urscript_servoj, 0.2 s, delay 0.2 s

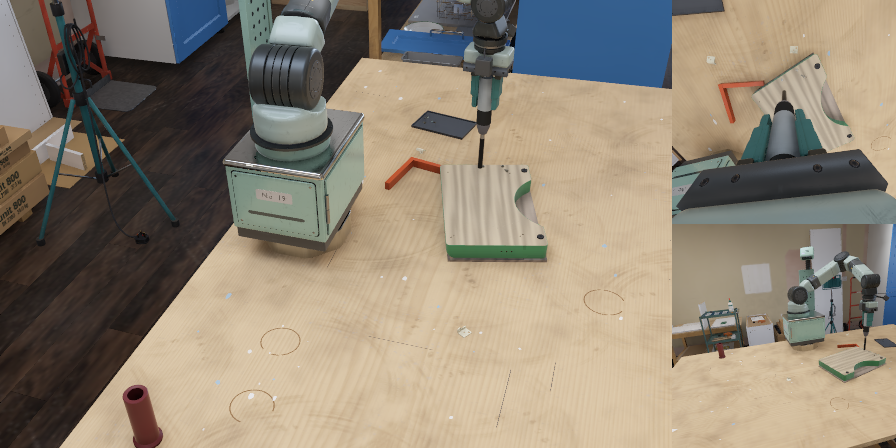R joints -92 58 -74 111 63 66 87, 327 273 983, 0 0 -100, 99 -10 0, 32. Camera 557 -1236 1749, -30 76 -58, 94 34 -5
servoj([-1.6095, 1.0160, -1.2909, 1.9453, 1.1074, 1.1510, 1.5192])
rq_move(168)

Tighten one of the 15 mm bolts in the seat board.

servoj([-1.6155, 1.0186, -1.2893, 1.9359, 1.1058, 1.1543, 1.5346])
rq_move(255)
